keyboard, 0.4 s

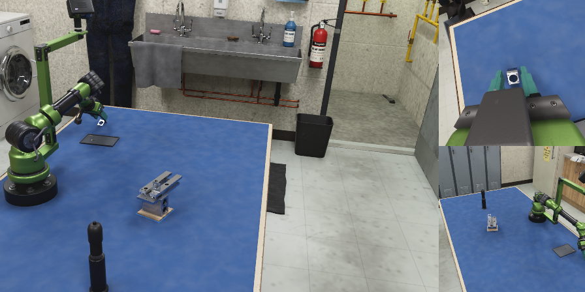R -514 789 1942, 23 69 68, 95 0 -32, 38. Camera 832, 3 42 91, 100 -6 0

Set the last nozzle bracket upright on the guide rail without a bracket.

> a1 f15
